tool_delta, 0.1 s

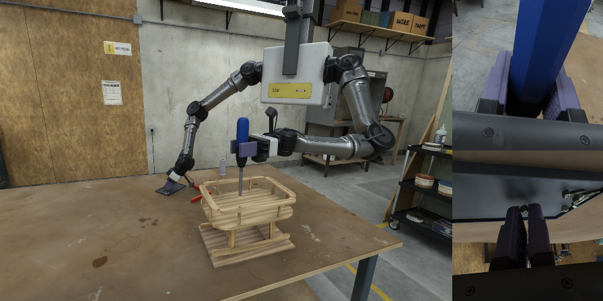R -305 492 1083, -58 82 4, -7 0 -100, 6. L 39 141 569, -85 1 -53, -53 0 85, 32. Base. Camera 519, 1 25 97, 100 -3 0

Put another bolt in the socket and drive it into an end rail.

R500500500500500500507 L501500500500500500489 B500500500
